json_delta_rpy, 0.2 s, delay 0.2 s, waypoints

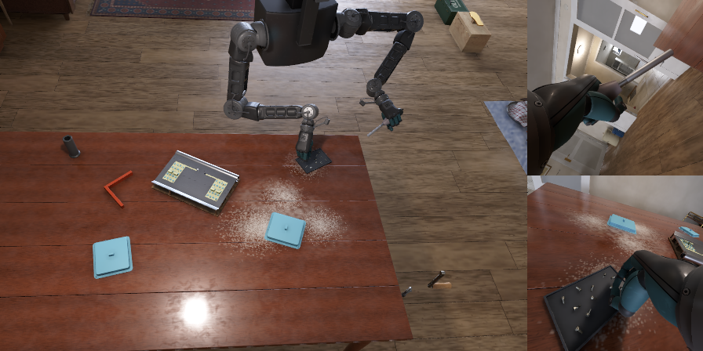R 433 -45 18, 20 18 -96, 69 -72 0, 0, tips 18 38 106, 20 51 107, 7 44 66, -10 42 59. L 447 386 120, 57 39 -73, -82 21 -53, 0, tips 36 -62 103, 20 -34 73, 5 -34 71, -9 -30 65. Base. Camera 1410 -727 1419, -54 26 -80, 33 94 8

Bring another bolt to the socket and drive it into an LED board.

{"right": {"position": {"x": 0.2, "y": 0.4, "z": -0.2}, "thumb": {"thumb_x": -0.3, "thumb_y": 2.1, "thumb_z": -1.2}, "index": {"index_x": -0.1, "index_y": -2.3, "index_z": -1.4}, "middle": {"middle_x": 0.0, "middle_y": 0.0, "middle_z": 0.4}, "ring": {"ring_x": 0.0, "ring_y": -0.7, "ring_z": 0.7}}, "left": {"position": {"x": 0.0, "y": 0.0, "z": 1.1}, "rotation": {"roll": 0.2, "pitch": 0.1, "yaw": -0.3}, "thumb": {"thumb_x": -1.5, "thumb_y": -1.8, "thumb_z": -1.2}, "index": {"index_x": 2.6, "index_y": -9.0, "index_z": -16.0}, "middle": {"middle_x": 0.2, "middle_y": -11.2, "middle_z": -15.5}, "ring": {"ring_x": -1.0, "ring_y": -13.0, "ring_z": -11.0}}}
